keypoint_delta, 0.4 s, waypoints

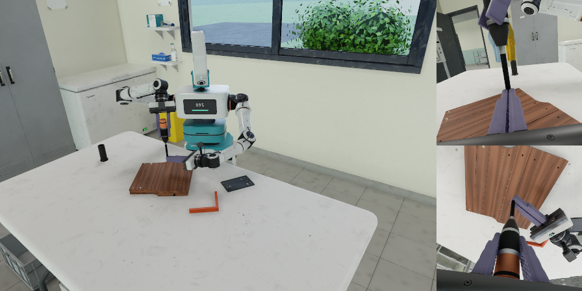R -299 624 1437, 6 84 -53, 99 1 12, 36. L -292 765 1443, -91 11 39, 39 0 92, 2. Base. Camera 875, -2 44 90, 100 4 0

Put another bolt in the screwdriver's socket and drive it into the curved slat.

R500501500536500504464499495 L500498500505500512495500490 B500500500
